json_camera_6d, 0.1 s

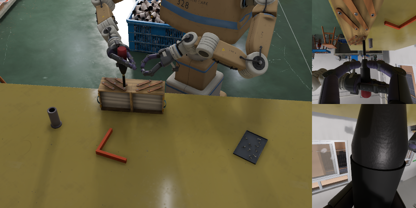R -116 -139 1165, 32 65 -69, 95 -22 23, 0, tips 0 24 143, 0 31 158. L -63 -142 1276, -87 41 28, 10 70 -71, 12, tips 0 14 130, 0 -14 130. Base. Camera 1781, 1 -71 -70
{"right": {"position": [-0.116, -0.139, 1.165], "rotation": [0.001, 0.725, 0.689, 0.946, -0.223, 0.233], "gripper": 0.000, "thumb": [0.000, 0.024, 0.143], "index": [0.000, 0.031, 0.158]}, "left": {"position": [-0.063, -0.142, 1.276], "rotation": [0.489, 0.586, 0.646, 0.099, 0.698, -0.709], "gripper": 0.012, "thumb": [0.000, 0.014, 0.130], "index": [0.000, -0.014, 0.130]}, "base": [0.000, 0.000, 0.000]}

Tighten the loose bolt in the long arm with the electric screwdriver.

{"right": {"position": [-0.115, -0.140, 1.163], "rotation": [0.006, 0.727, 0.687, 0.947, -0.226, 0.230], "gripper": 0.000, "thumb": [0.004, 0.060, 0.106], "index": [-0.003, -0.031, 0.136]}, "left": {"position": [-0.063, -0.142, 1.276], "rotation": [0.489, 0.587, 0.645, 0.099, 0.698, -0.710], "gripper": 0.012, "thumb": [0.000, 0.014, 0.130], "index": [0.000, -0.013, 0.130]}, "base": [0.000, 0.000, 0.000]}
